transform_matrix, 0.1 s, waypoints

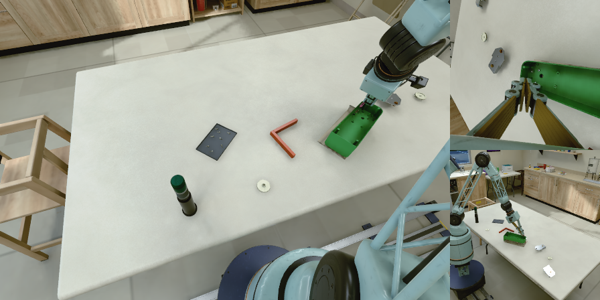R 645 -293 126, 40 -37 -84, -61 58 -54, 1. Base. Head 2 57. Camera 50 213 664, 55 2 -84, 4 -100 0
matrix: -0.685 -0.612 0.396 0.645 -0.728 0.578 -0.368 -0.293 -0.004 -0.540 -0.842 0.126; gripper: 0.001
base: 0.000 0.000 0.000
head: 0.043 0.989

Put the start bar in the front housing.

matrix: -0.691 -0.605 0.395 0.650 -0.723 0.582 -0.373 -0.293 -0.004 -0.544 -0.839 0.104; gripper: 0.000
head: 0.035 0.987
